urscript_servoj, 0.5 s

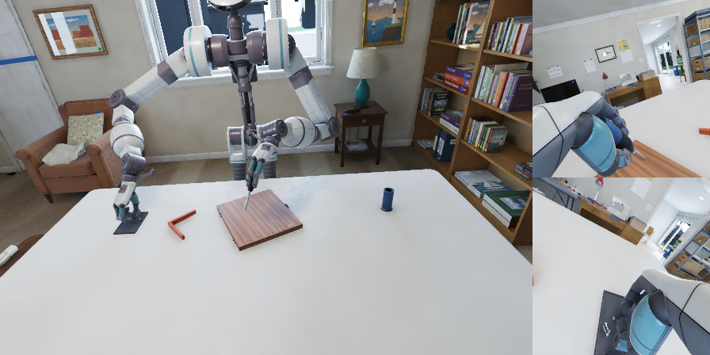R joints 4 66 -28 105 14 -41 70, 537 -495 18, 11 2 -99, 95 -28 10, 0, tips 24 44 133, 27 72 136, 9 55 93. L joints 7 28 -27 129 0 -54 46, 544 61 180, 37 -33 -87, -92 2 -40, 21, tips 22 -36 153, 34 -79 154, 9 -76 154. Torso joints 564. Base. Camera 1546 199 760, -87 -7 -49, -4 100 -9
servoj([0.0630, 1.1590, -0.4827, 1.8412, 0.2516, -0.7229, 1.2197]) # right
rq_move(255) # right
set_thumb([0.024, 0.044, 0.133]) # right
set_index([0.027, 0.072, 0.136]) # right
set_middle([0.009, 0.055, 0.093]) # right
servoj([0.1196, 0.4917, -0.4789, 2.2507, 0.0035, -0.9374, 0.8048]) # left
rq_move(211) # left
set_thumb([0.022, -0.036, 0.153]) # left
set_index([0.034, -0.079, 0.154]) # left
set_middle([0.009, -0.076, 0.154]) # left
set_torso([0.564])
set_base([0.000, 0.000, 0.0000])

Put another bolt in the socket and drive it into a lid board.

servoj([0.0608, 1.1648, -0.5039, 1.7970, 0.2397, -0.5705, 1.1533]) # right
servoj([0.1195, 0.4920, -0.4787, 2.2522, 0.0037, -0.9390, 0.8049]) # left
rq_move(242) # left
set_thumb([0.028, -0.068, 0.141]) # left
set_index([0.030, -0.058, 0.146]) # left
set_middle([0.009, -0.067, 0.150]) # left
